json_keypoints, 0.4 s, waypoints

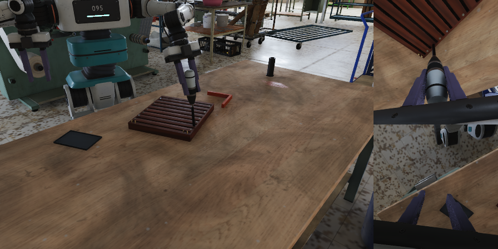R 350 -301 208, 0 0 -100, 34 94 0, 51. L 688 176 181, 41 6 -91, -1 100 6, 37. Base. Camera 1524 -322 559, -77 44 -47, 49 87 0
{"right": {"points": [350.1, -300.8, 328.3, 337.8, -334.4, 208.3, 362.4, -267.3, 208.3]}, "left": {"points": [639.2, 169.3, 289.8, 687.9, 204.6, 182.2, 688.4, 147.7, 178.8]}, "base": [0.0, 0.0, 0.000]}

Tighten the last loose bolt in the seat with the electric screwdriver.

{"right": {"points": [350.3, -300.8, 328.2, 338.0, -334.4, 208.2, 362.7, -267.3, 208.2]}, "left": {"points": [574.0, 116.0, 268.4, 647.9, 153.4, 181.0, 648.9, 133.6, 175.7]}, "base": [0.1, 0.0, 0.000]}
